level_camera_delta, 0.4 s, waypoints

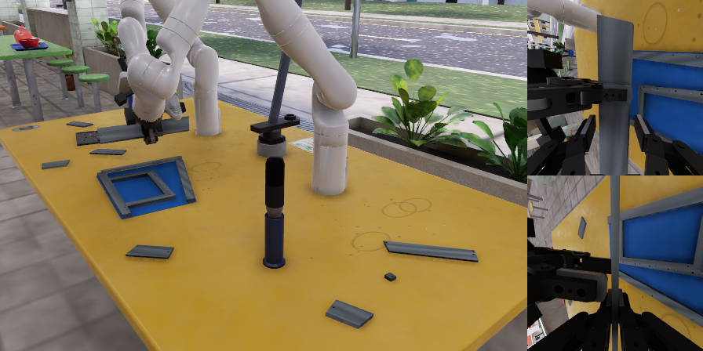R -295 368 1214, 31 75 -59, -35 67 66, 5. L -321 356 1175, -30 58 76, 29 81 -51, 54. Camera 536, 0 39 92, 100 0 0

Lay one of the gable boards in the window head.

R500500500500500500495 L499503504
